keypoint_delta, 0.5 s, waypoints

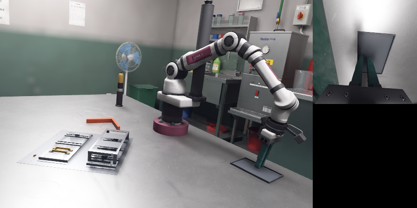R 404 360 784, -10 98 14, -81 0 -59, 10. Camera 376, 2 22 98, 100 -10 0

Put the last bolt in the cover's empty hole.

R500501500494500496506500504
